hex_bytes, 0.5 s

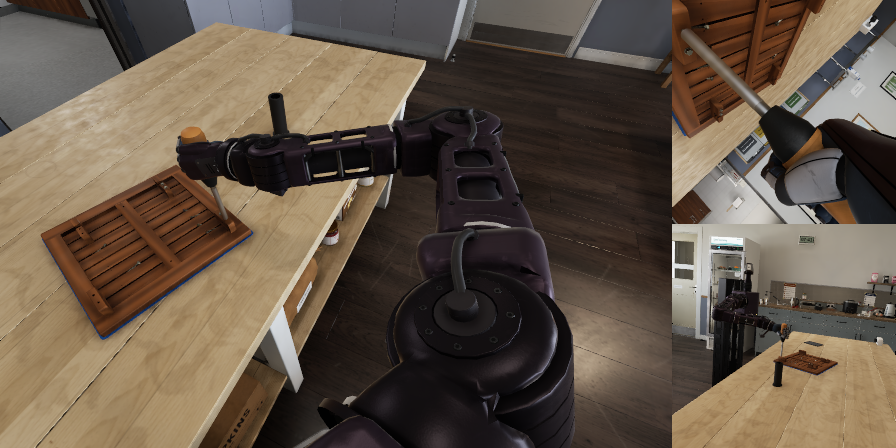R -248 357 478, -43 12 89, -87 21 -45, 0, tips 30 51 88, 17 31 69, 5 25 65, -7 21 62, -18 23 63. Base. Head -51 50. Camera 1302, 0 77 64, 100 0 0

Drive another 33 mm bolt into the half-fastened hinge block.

81580B806800800800FFF80F7FE7FE800800800800800800800800800800800800800800800800800
